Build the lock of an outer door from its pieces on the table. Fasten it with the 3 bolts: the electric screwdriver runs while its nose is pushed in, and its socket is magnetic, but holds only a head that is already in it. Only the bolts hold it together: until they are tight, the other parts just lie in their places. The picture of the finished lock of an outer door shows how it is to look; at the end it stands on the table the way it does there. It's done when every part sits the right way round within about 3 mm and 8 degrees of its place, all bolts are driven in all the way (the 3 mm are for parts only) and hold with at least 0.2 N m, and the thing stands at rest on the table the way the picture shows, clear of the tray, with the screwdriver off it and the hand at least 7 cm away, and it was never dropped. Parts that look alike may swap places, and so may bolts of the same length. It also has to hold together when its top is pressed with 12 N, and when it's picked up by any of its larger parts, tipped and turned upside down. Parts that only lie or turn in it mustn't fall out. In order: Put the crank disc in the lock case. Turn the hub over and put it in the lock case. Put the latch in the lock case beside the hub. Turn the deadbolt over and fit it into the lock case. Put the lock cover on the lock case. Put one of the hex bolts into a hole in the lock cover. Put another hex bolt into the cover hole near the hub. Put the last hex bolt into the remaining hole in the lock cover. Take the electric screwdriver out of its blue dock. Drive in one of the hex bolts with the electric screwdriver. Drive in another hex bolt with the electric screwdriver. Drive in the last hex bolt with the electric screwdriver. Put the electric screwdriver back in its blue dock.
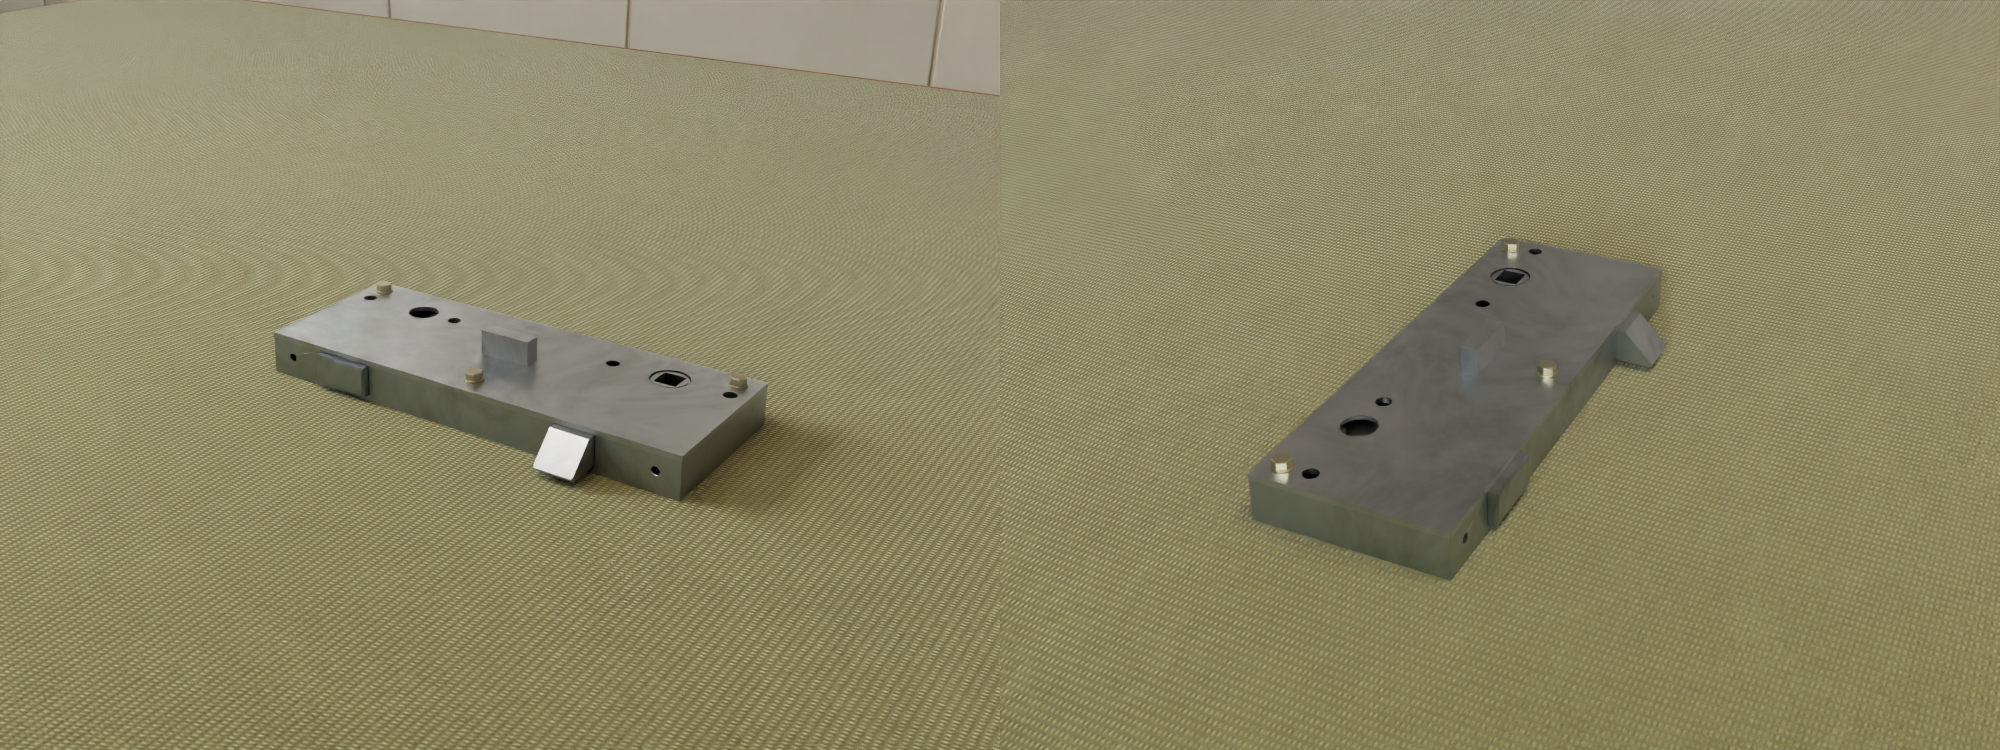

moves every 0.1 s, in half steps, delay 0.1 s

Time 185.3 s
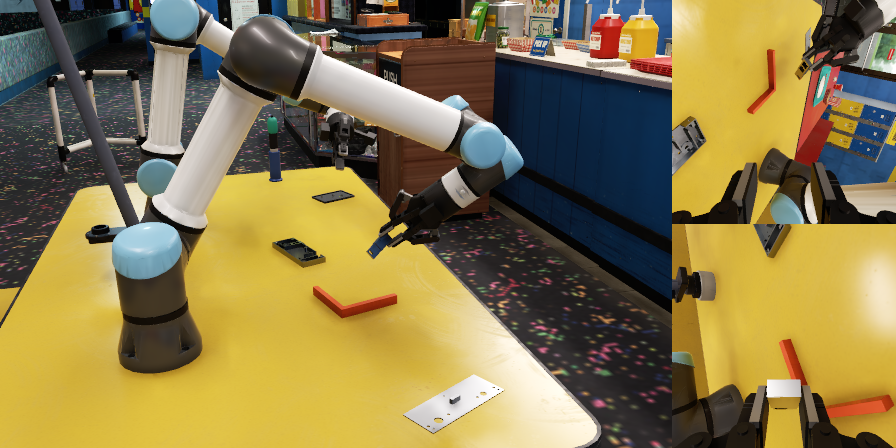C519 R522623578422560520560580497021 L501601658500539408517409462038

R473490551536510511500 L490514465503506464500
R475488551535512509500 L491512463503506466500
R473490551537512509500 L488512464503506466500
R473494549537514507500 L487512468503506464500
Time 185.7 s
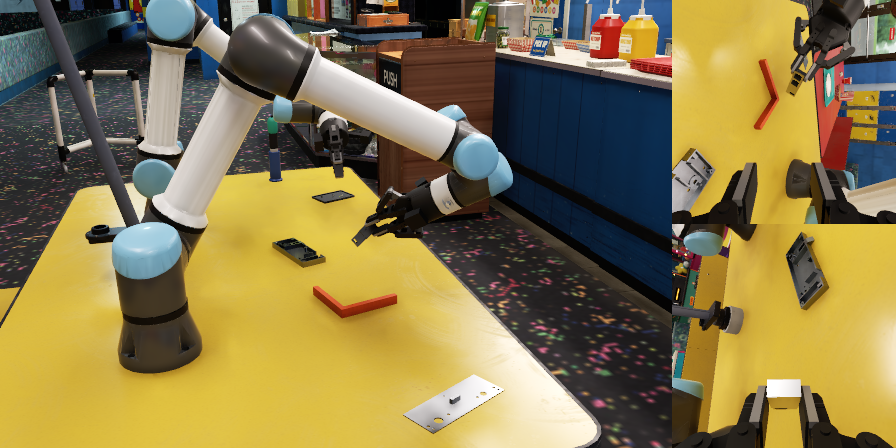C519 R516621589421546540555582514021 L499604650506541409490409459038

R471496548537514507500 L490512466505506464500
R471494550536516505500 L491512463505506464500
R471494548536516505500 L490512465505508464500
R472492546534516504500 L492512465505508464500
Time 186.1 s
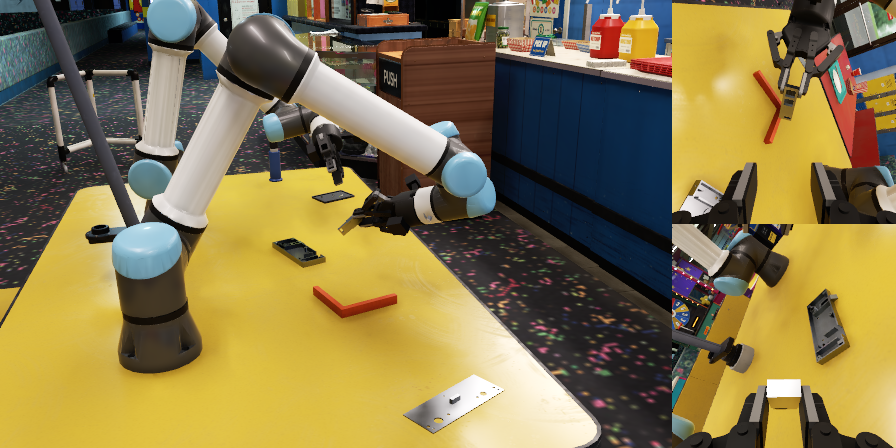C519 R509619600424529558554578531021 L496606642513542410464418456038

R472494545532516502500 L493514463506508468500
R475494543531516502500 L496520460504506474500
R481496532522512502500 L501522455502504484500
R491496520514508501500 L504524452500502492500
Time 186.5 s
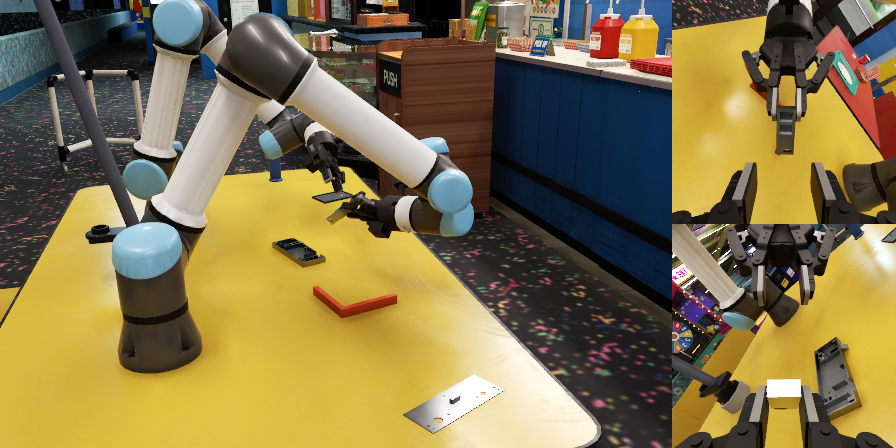C519 R503618609430513571556571542021 L495610634517543411445429456038

L505516462
R500500502502502500500 L504510476
L501504490
hold
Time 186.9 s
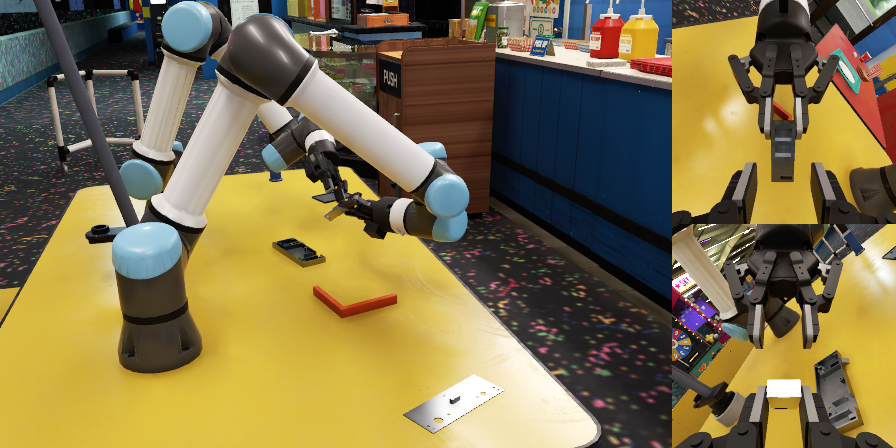C519 R503618611432510573557569544021 L496613626517542411443431456038

hold
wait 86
L500500498
L501502496
L502504492500500498500
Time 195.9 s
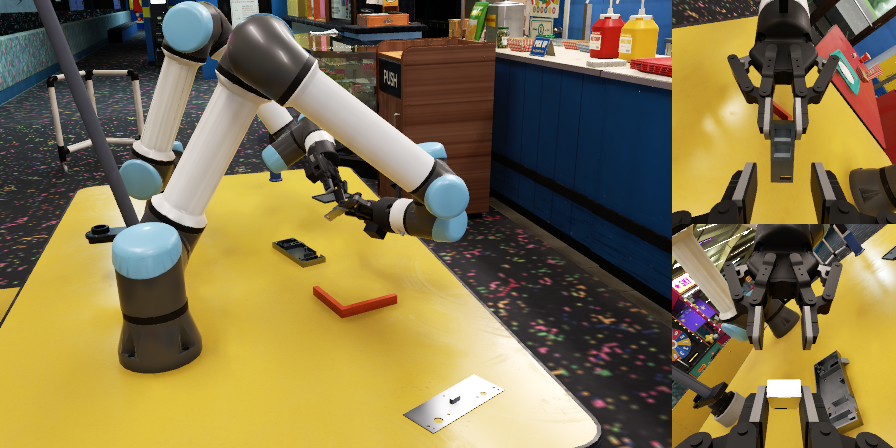C519 R503618611432510573557569544021 L496613626518542411443431456037

L503508486
L505512481500500498500
L506512477
L504510476500500498500
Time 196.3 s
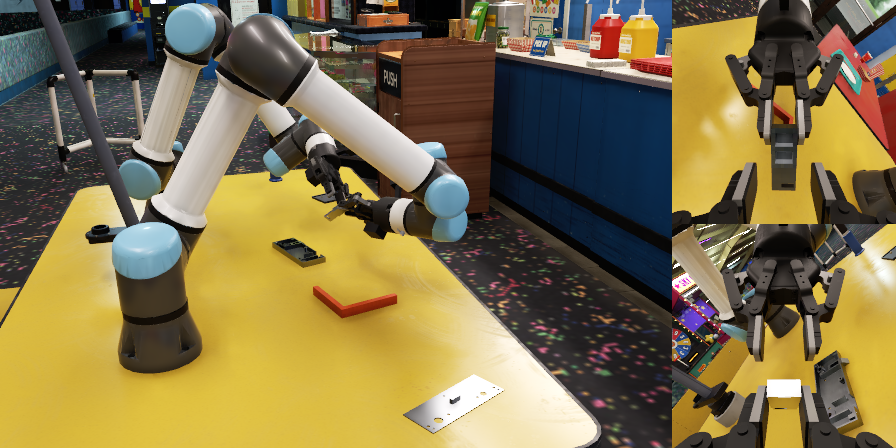C519 R503618611432510573557569544021 L497615623518542411442431456038

L503510480
L504508484
L503506488
L502504492
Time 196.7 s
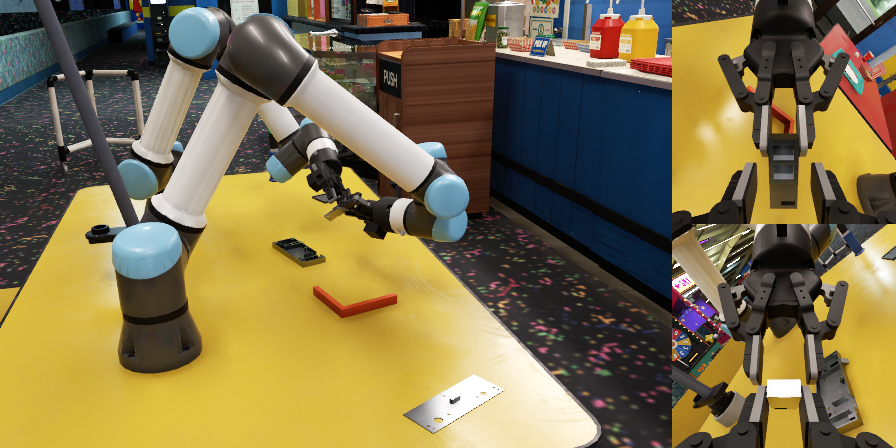C519 R503618611432510573557569544021 L498617619518542411442432455038

L501502496
L501502496
hold
hold
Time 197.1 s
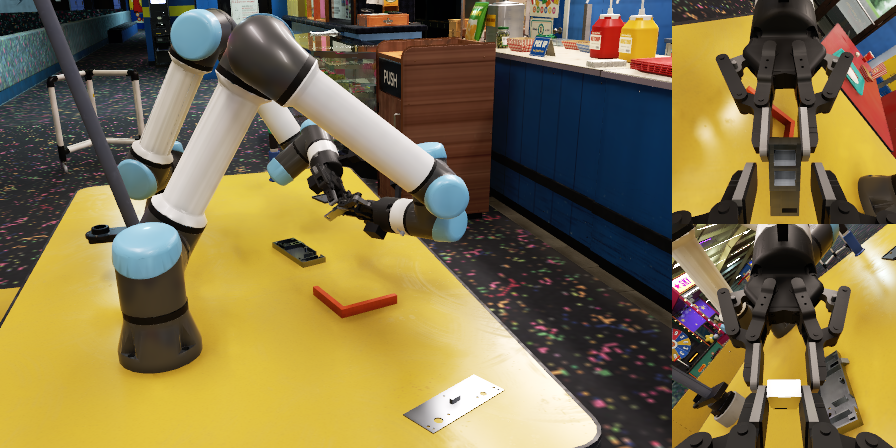C519 R503618611432510573557569544021 L498618617518542411442432456038

hold
hold
hold
L500500500500500500479
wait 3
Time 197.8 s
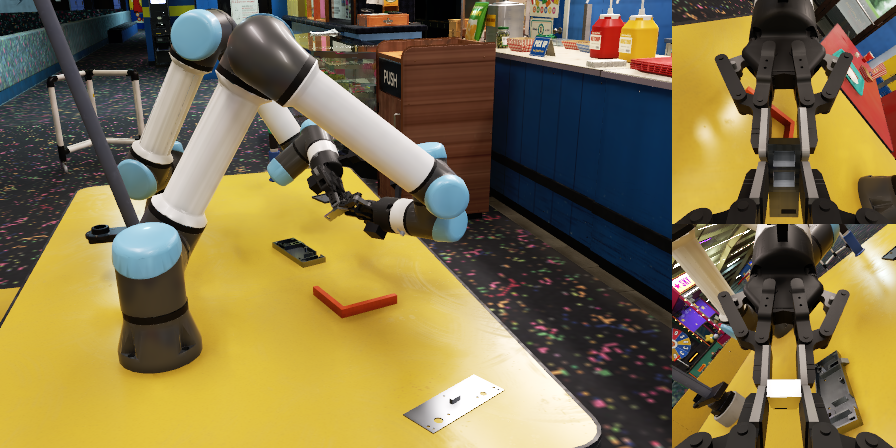C519 R503618611432510573557569544021 L498618617518542411442432455021

hold
L500500500500500500495
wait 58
R500500500500500500515
hold
hold
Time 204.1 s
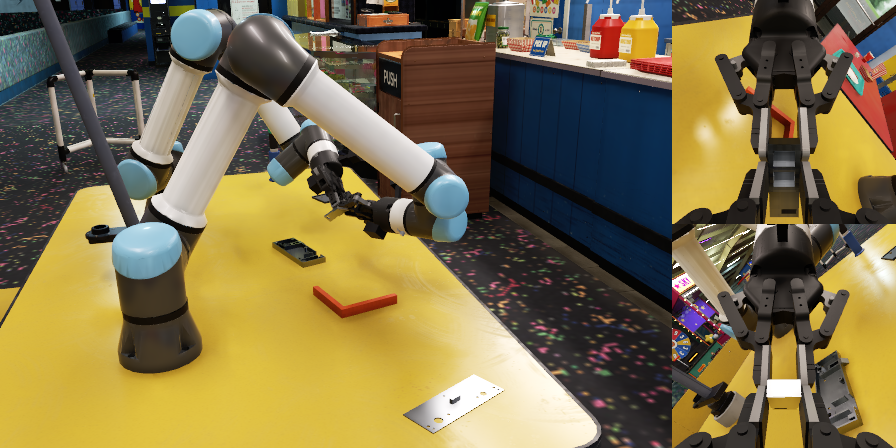C519 R503618611432510573558569544032 L498618617518542411442432456021

hold
R503498497
R511498490
R522498477
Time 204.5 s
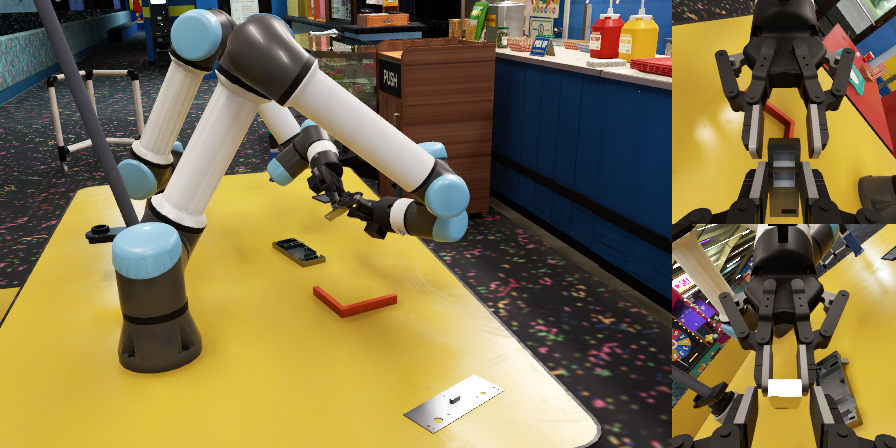C519 R503617610432510573558569544036 L498618617518542411442432455021

R534496463
R539496450499500496503 L499498506
R538496439496498491503 L496492516
R535498428494498482503 L493492521505498505500
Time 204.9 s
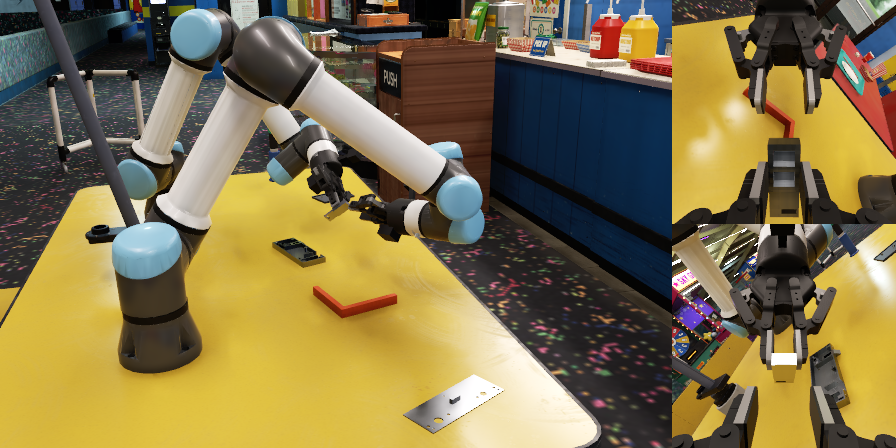C519 R511617601433512573559568543040 L498617618518542411442432455021

R529504419490498473496 L491500520511494515500
R523506409486496467500 L490506516517490521500
R518508404484494465500 L489510512523488524500
R518508404484494465500 L487512509525486525500
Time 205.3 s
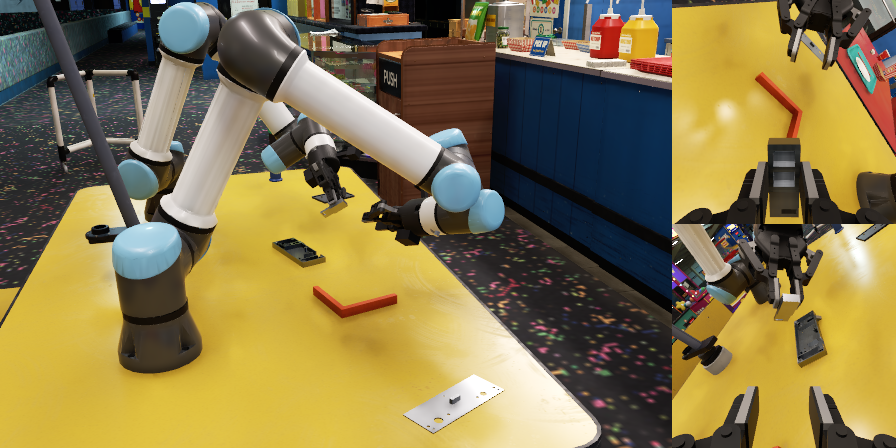C519 R517618583436531570571558539035 L496618622518552416452430447021

R519506400484492465500 L488512507525486525500
R520504398482490465500 L490510508525484525500
R521502400482490465500 L490510506525484523500
R523502401480490464500 L490512508524482520500
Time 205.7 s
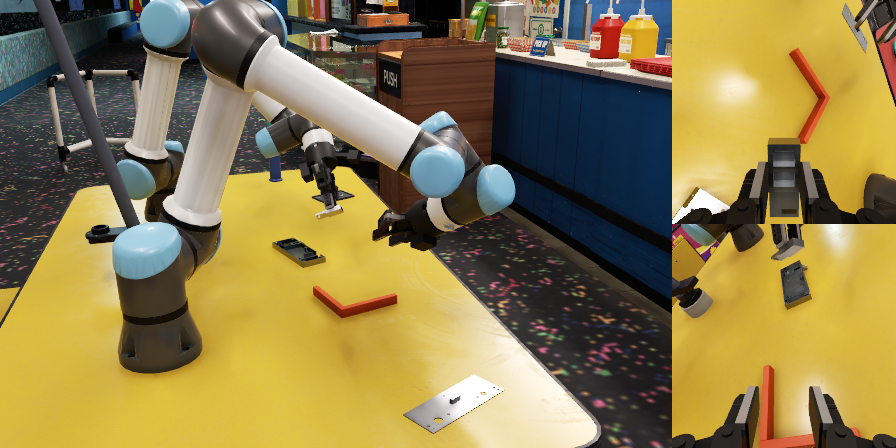C519 R521619561443554562582543538035 L493620624515568429472433431021

R523506401480488466500 L490512508524482520500
R521512400480486466500 L489512510524480520500
R520518404481486468500 L488514507524480520500
R520522404479486468500 L488514505524480519500
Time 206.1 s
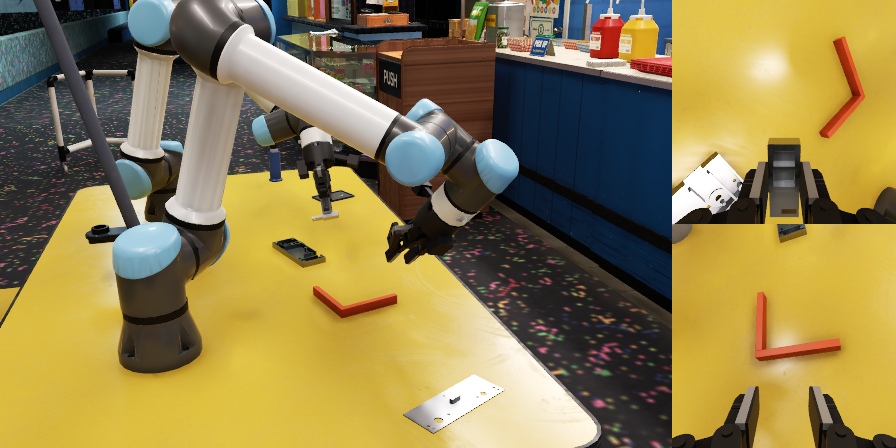C519 R526620539455574549588526540035 L491623626512581443493444418021

R522526405479486468500 L488516505527478517500
R524524405477486467500 L490518508527478515500
R524524405477484469500 L487520509525478515500
R525524403477484469500 L487520509525478515500
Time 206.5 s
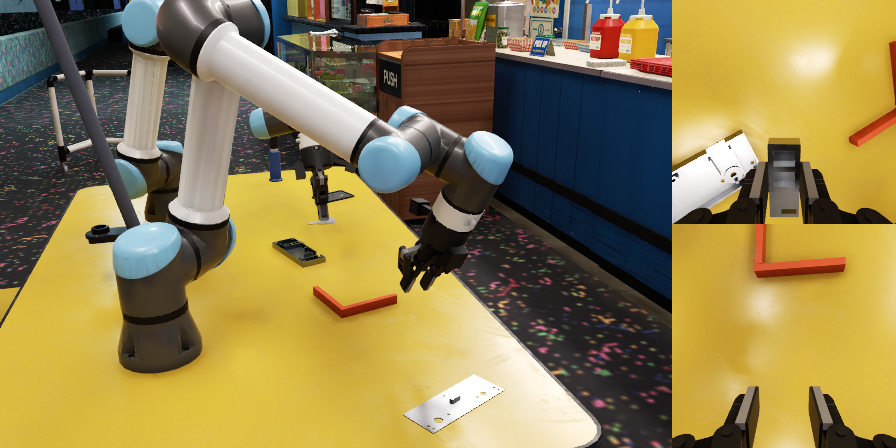C519 R531626518470589533588512546035 L489627627508592462514461409021

R523524403476484471500 L490518508526478513500
R522524398474484471500 L488518507526476513500
R519524400474484471500 L488518507524476510500
R516526405475484475500 L490520508525476508500
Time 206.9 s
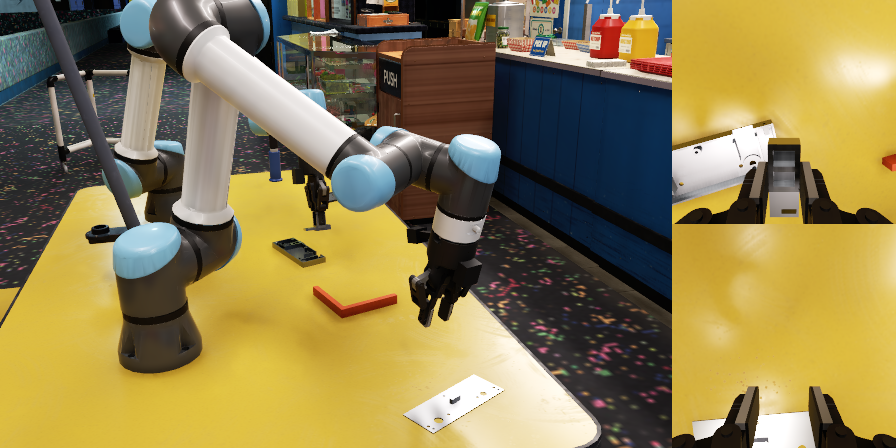C519 R536631496486598515583503555035 L486632629504598480533480408021

R518528414477486478500 L491520510525478508500
R517534432482490483500 L487524509521482505500
R511542455490494491500 L486532507516486504500
R504542474495496497500 L486540507510492502500
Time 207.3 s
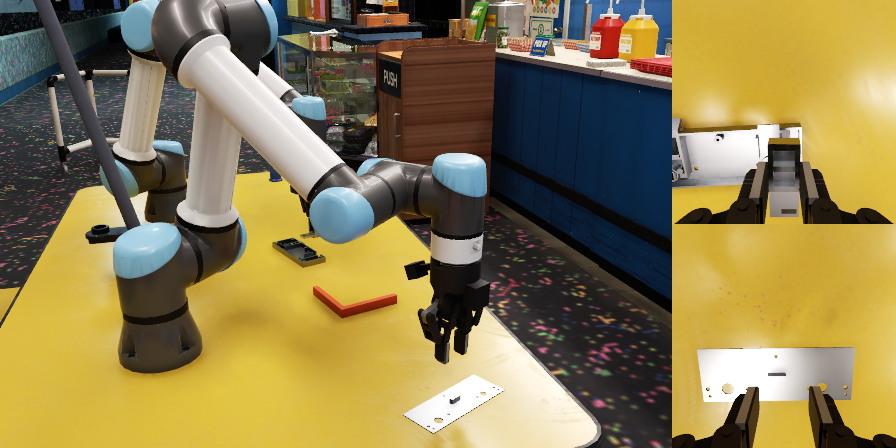C519 R539637479499600501578500562035 L483637631501600497548497412021

R503532486 L485542509504496501500
R503516495 L488536507
L492528506
L495514503
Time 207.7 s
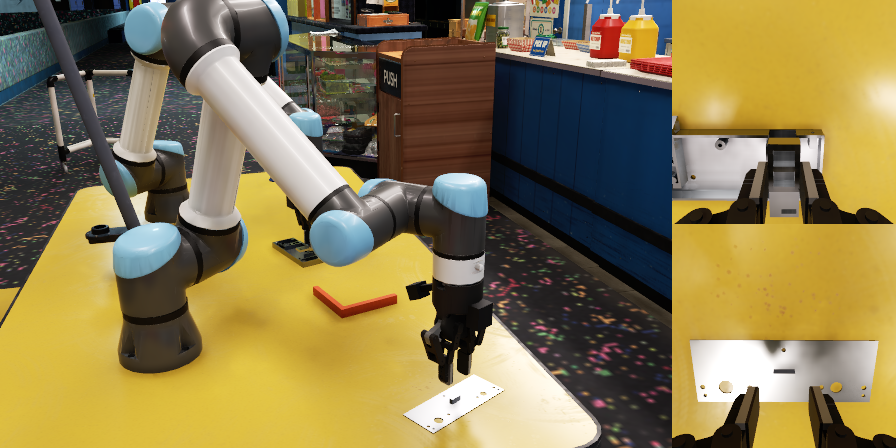C519 R540643476500600500578500563035 L481645632500600500550500413021

hold
L500500500
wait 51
L500502498
L502504499502500500500
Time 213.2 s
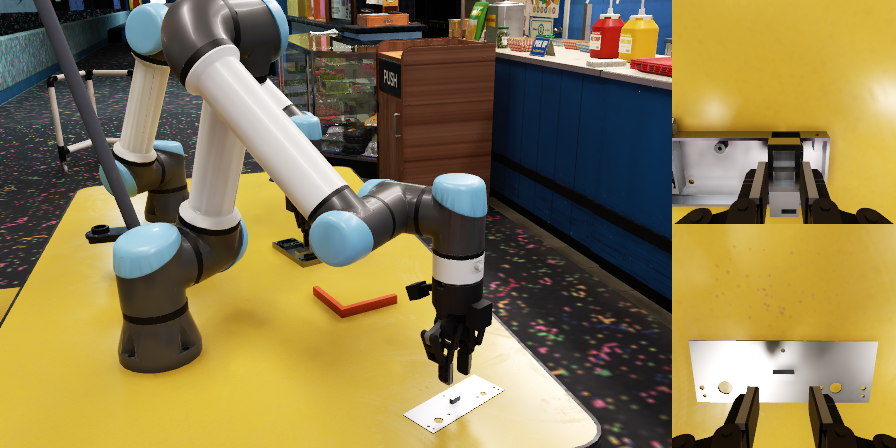C519 R540643477500600500577500563035 L480647633500600500550500413021

L502506499
L500508500
L498508500
L500506500
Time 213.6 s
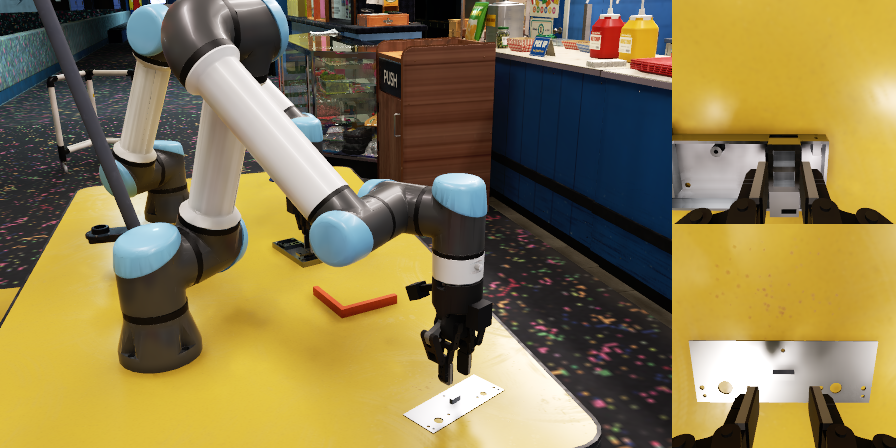C519 R540643477500600500577500563035 L481648632500600501550501413021

L500504500
hold
L500500500
L500500500
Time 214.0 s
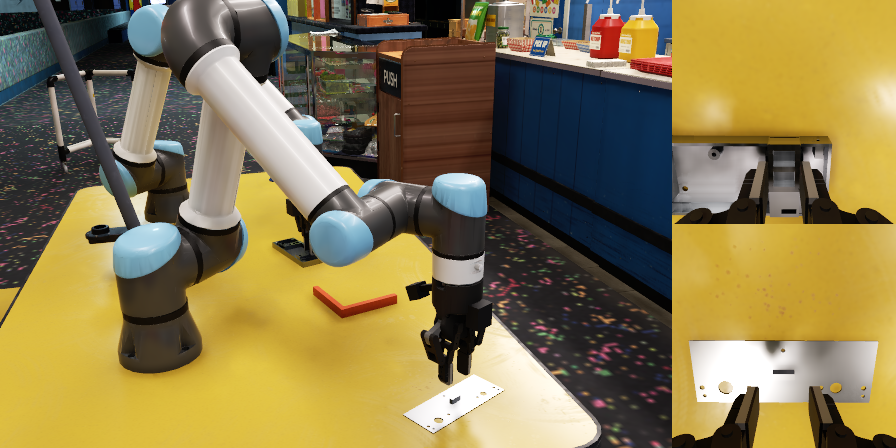C519 R540643477500600500577500563035 L481649632500600501550500413021

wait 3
L500500500
L500502500
L500504500
L500504500
L500504500
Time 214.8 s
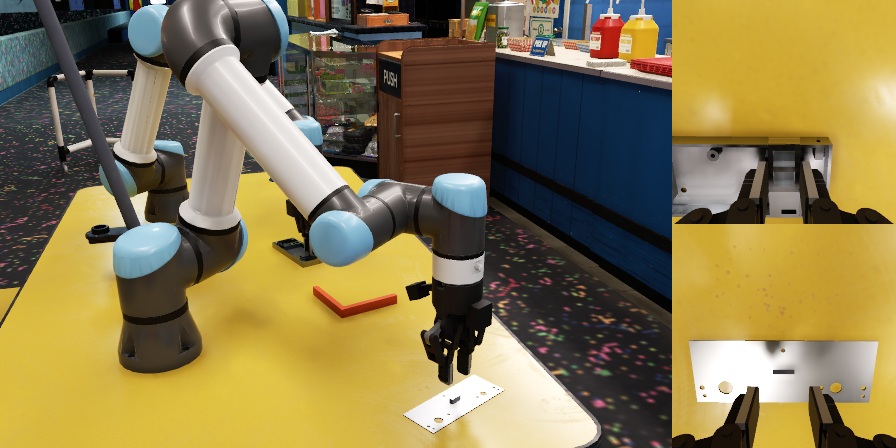C519 R540643477500600500577500563035 L481649632500600500550500413021

hold
hold
hold
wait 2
L500502500500500500514
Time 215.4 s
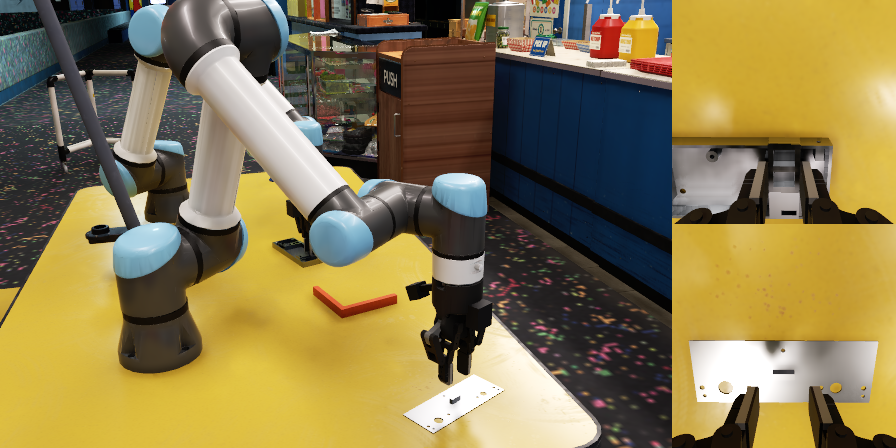C519 R540643477500600500577500563035 L481650632500600500550500413021

L500502500500500500509
hold
hold
L500498500
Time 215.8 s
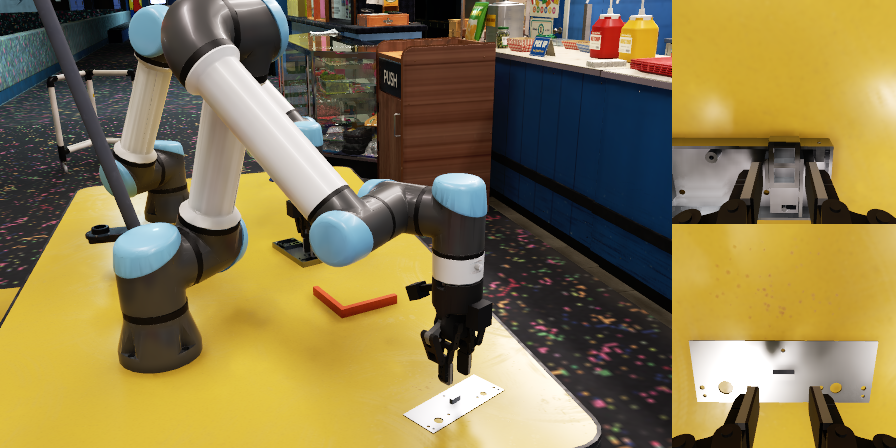C519 R540643477500600500577500563035 L481650632500600500550500413030

L500494500
L500484500
L500470500
L500464500
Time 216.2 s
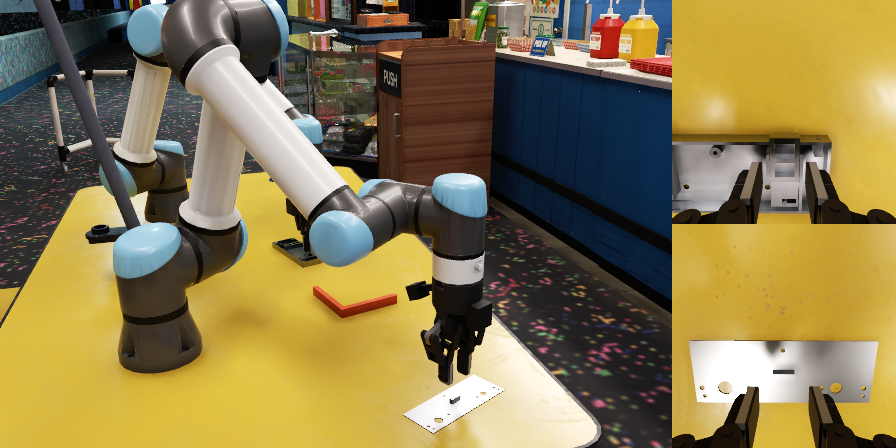C519 R540643477500600500577500563035 L480647633500600500550500413030

L498470500
L498480500
hold
hold
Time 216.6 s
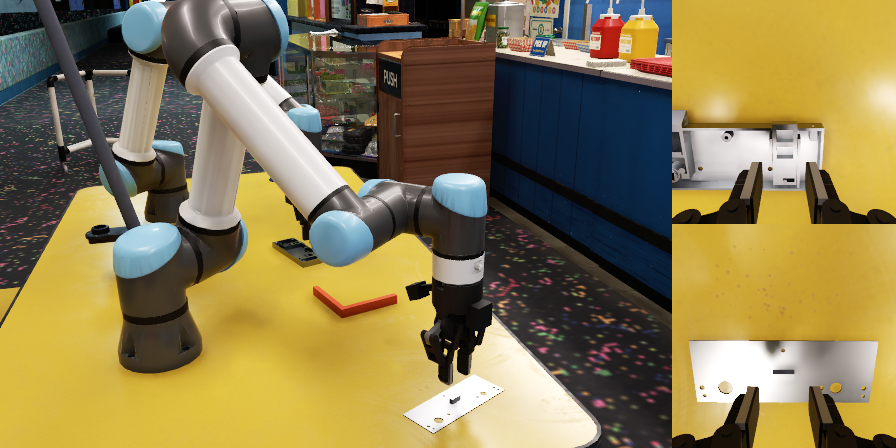C519 R540643477500600500577500563035 L480642632500600500550500413030

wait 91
R500502500
R500506500
R500512498
R500520498500502500500
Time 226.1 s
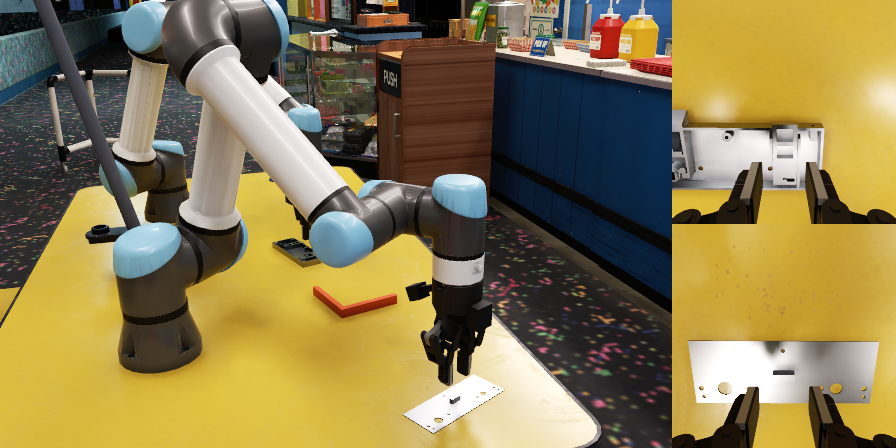C519 R540643477500600500577500563035 L480642632500600500550500413030

R500526498
R500526498
R500522498502500499500
R500520500
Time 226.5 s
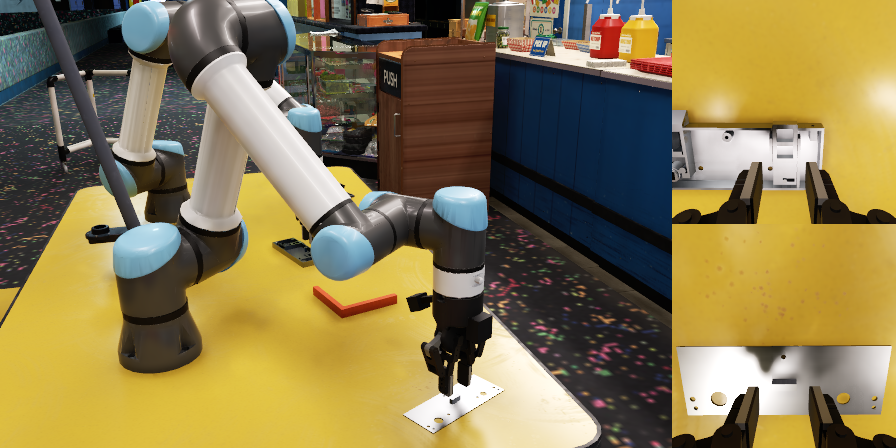C519 R540648476500600500578500562035 L480642632500600500550500413030

R500516500500500500500
R500510500
R500506500
R500506500
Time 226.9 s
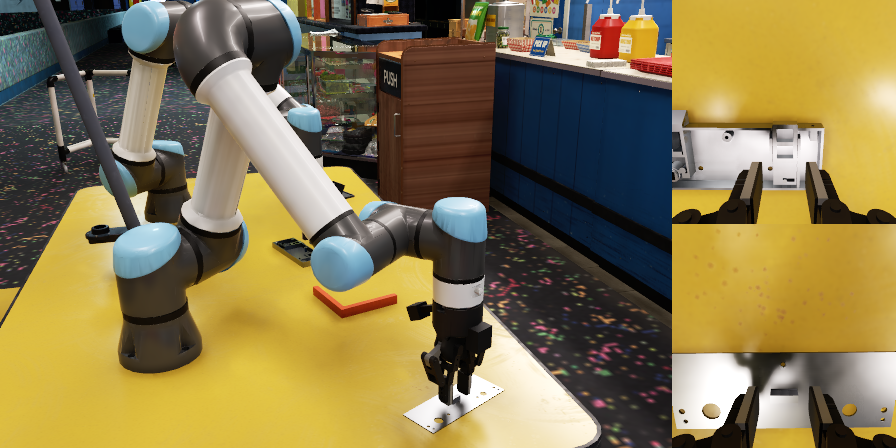C519 R540652476500600501578499562035 L480642632500600500550500413030

hold
hold
R500500500500500500465
hold
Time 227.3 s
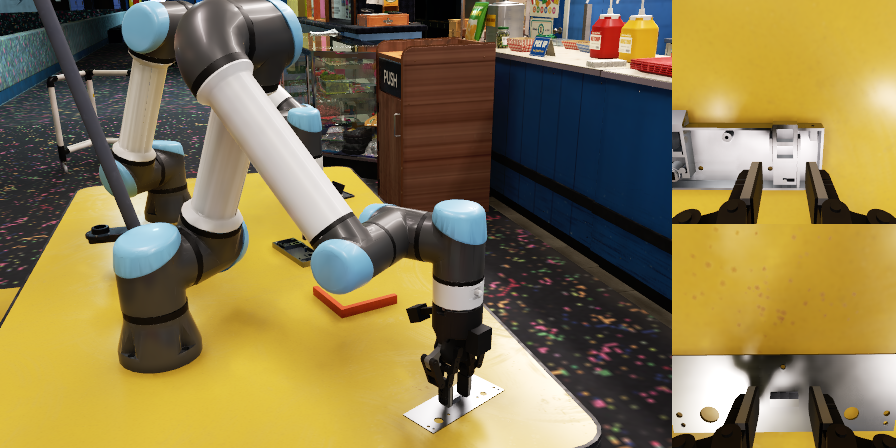C519 R540653476500600501578499563035 L480642632500600500550500413030

hold
hold
hold
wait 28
R500496502 L501492502500500500481
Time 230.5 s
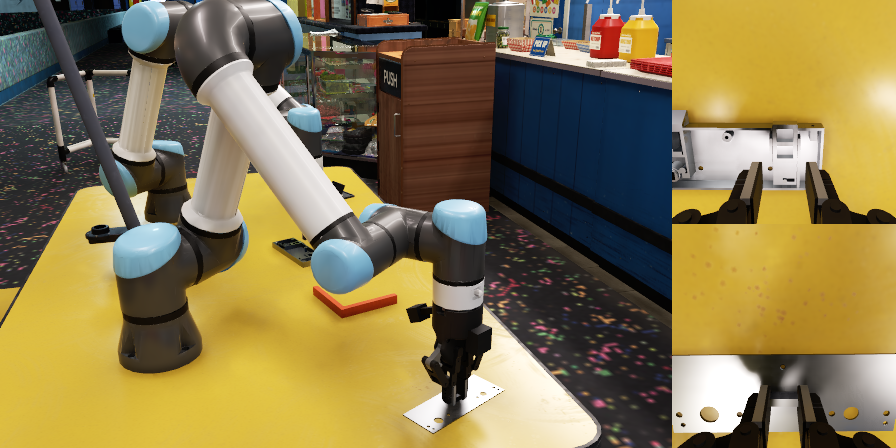C519 R540652476500600501578499562018 L480642632500600500550500413030

R499486506 L502478507
R497468512 L503466519498498500500
R492448523500502500500 L507462539494494500500
R484444537500508500500 L508468560487488503500
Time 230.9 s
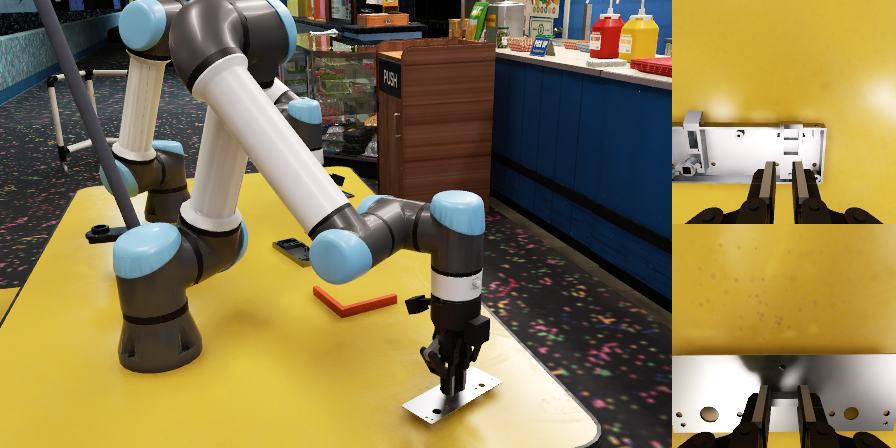C519 R540648478500600501578499562018 L481637636500600499551499414011

R475456560500516500500 L508480582483484504500
R468474577500522502500 L509492595478482505500
R465484588500528502500 L508498599478480507500
R462490594500530500500 L508498597478480507500
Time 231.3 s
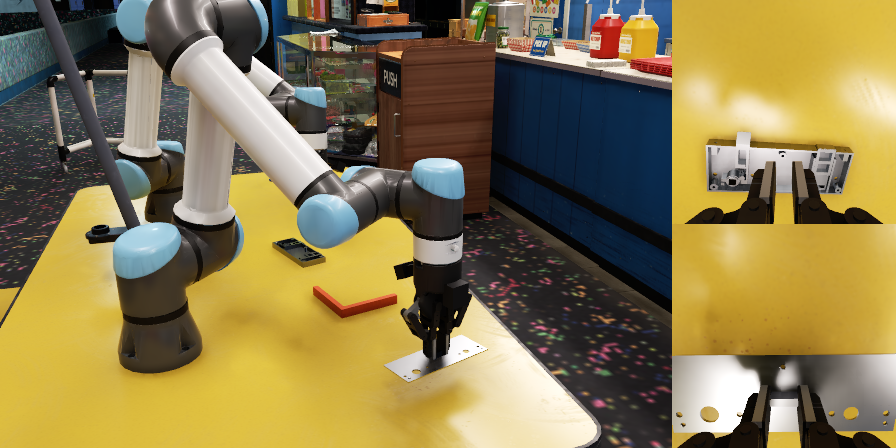C519 R534640492500600500586500551018 L483633654498599485562489422011

R462490594500530500500 L510496598480480507500
R462488594502530500500 L512494598479482509500
R461488595501528502500 L511494596479482509500
R459490597500528502500 L509494593479482509500
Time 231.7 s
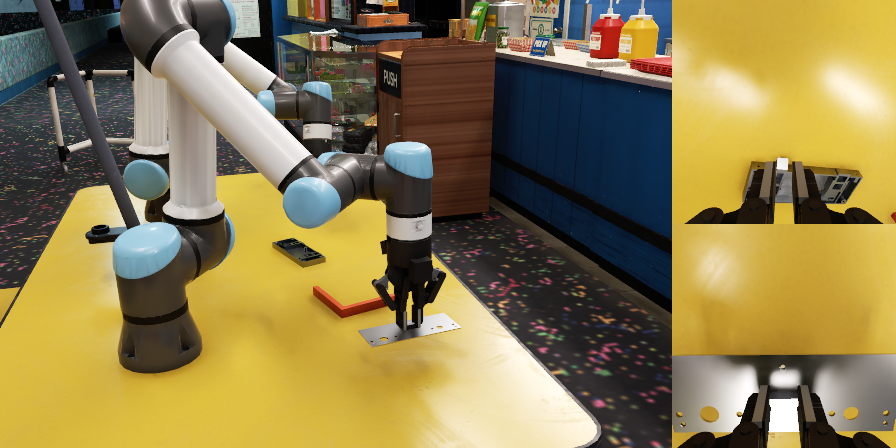C519 R525638513501600500595499530018 L485632676496595468573481434011

R457490596500530500500 L509496593479482511500
R459490599502530500500 L511496596478482513500
R460488599502530500500 L511498596480482514500
R460488599502530500500 L512500598480482514500
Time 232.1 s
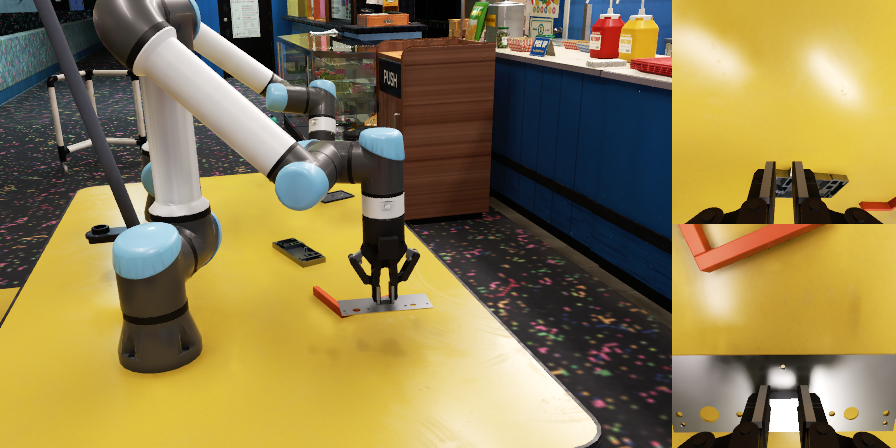C519 R516636535501600500600499508018 L487631697495587452583477449011

R461488597502528500500 L515502597480484515500
R461490595502528500500 L515506595480486515500
R462492594502530500500 L515510597480486515500
R462496594502530500500 L512512598480486515500
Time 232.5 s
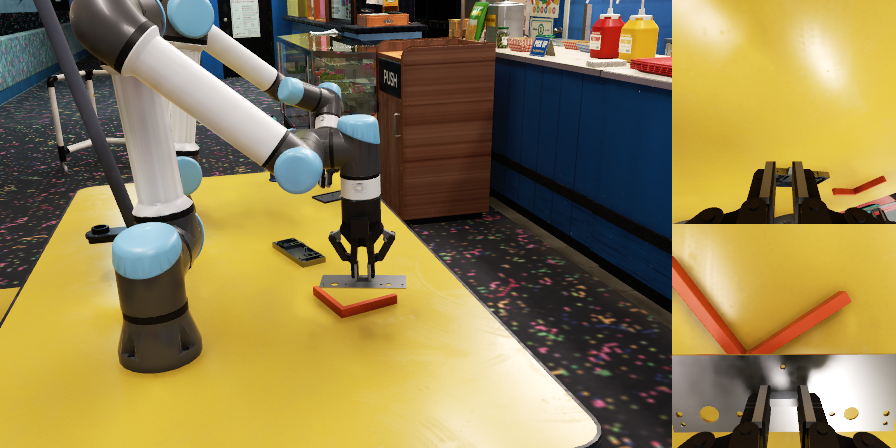C519 R507633556501600500599499485018 L490631718493578438591479463011

R461500597502528500500 L510514598479486517500
R461502597502528500500 L509514595479486517500
R461504597501530502500 L507514597479488517500
R461502597502530500500 L509512595479488519500
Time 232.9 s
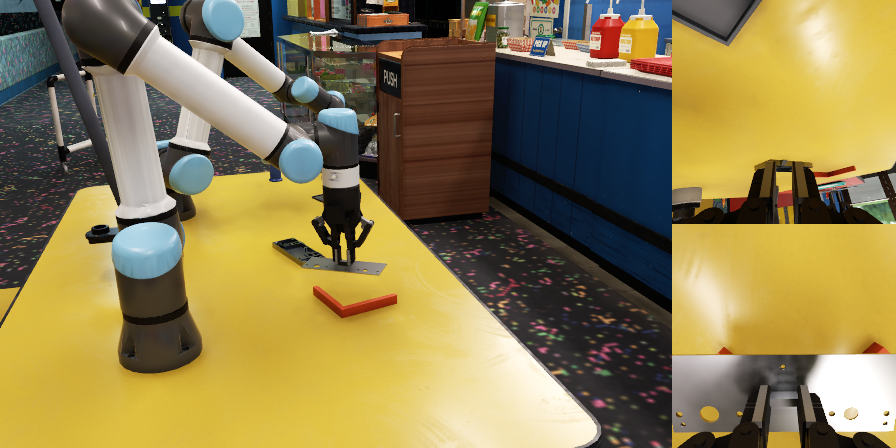C519 R498634577501600500593499463018 L492634739492566425596486477011

R459502597502530500500 L511512594479488519500
R459504597502530500500 L510514591481490518500
R459504595502528500500 L509520579483494516500
R459502595504528501500 L508528560489496512500
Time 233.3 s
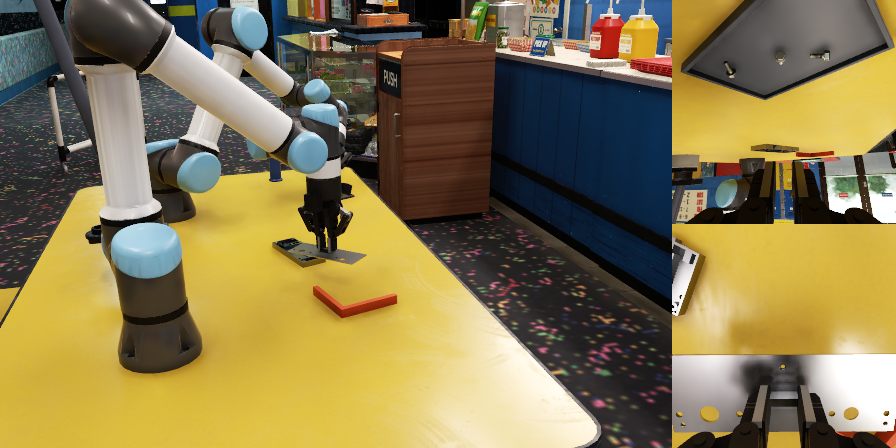C519 R489634598501600499582499443018 L494637760490553416599496486011

R461502595504530501500 L507538537494498507500
R461506597502530500500 L505540522
R462508600502530500500 L501534511
R463508598502530500500 L500518506500500500500
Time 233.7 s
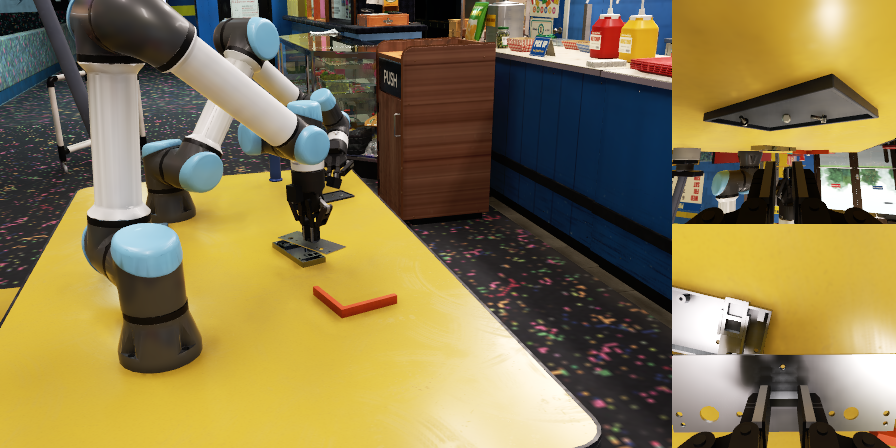C519 R480636619501600499567499426018 L495645768489549413599500488011

R464510594502528500500 L501508502
R471516581502522500500
R481526559502514500500
R488532538504508501500
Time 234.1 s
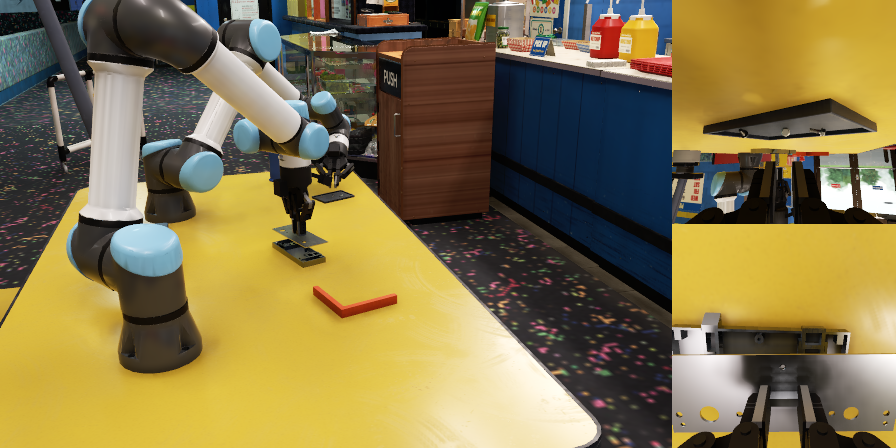C519 R473639638501600499552499414018 L495646768489549413599500488011

R495528521
R499520510
hold
hold
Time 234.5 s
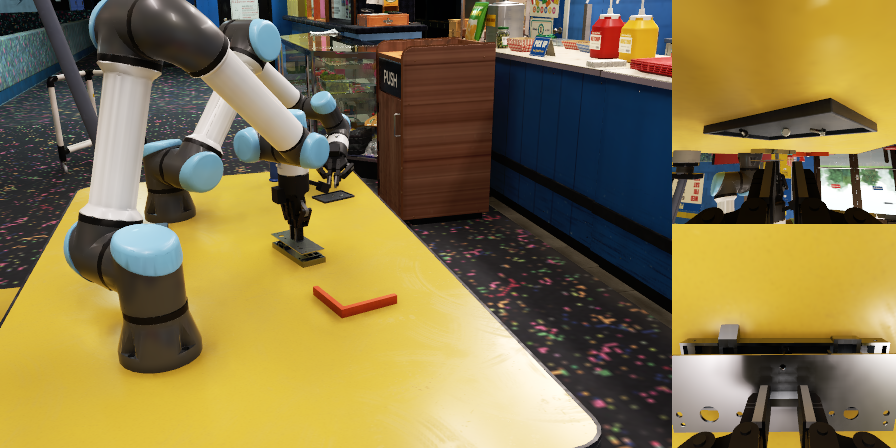C519 R472644642500600501550500413018 L495646768489549413599500488011

hold
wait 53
R500500500
R500504500498500500500
R500510500
